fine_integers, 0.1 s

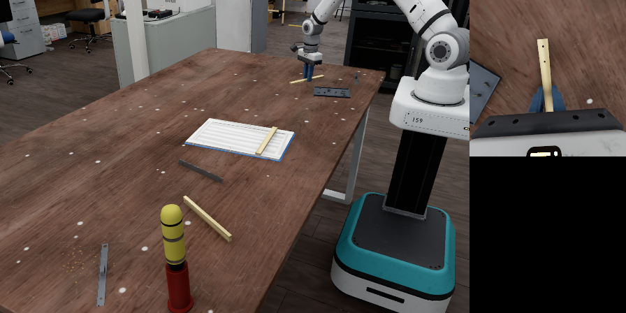R -220 -520 12, 0 -1 -100, -55 -84 1, 16. Base. Camera 1450 -62 603, -77 -38 -51, -44 90 0
-21956,-51974,1236,30052,-8959,-11,1553,0,0,0

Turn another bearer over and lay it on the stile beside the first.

-20496,-52038,2714,29809,-9743,-11,49,-2,-1,0
